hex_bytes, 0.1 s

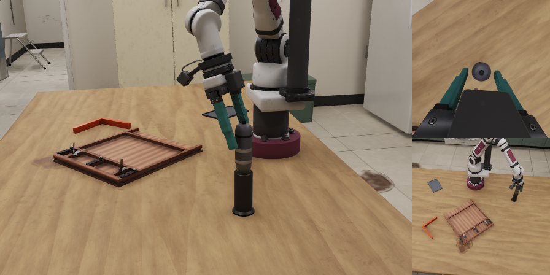R 62 330 944, 29 94 -18, -52 0 -85, 56. Camera 1254, -1 33 95, 100 2 0

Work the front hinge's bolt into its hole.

8008028688008008004BC
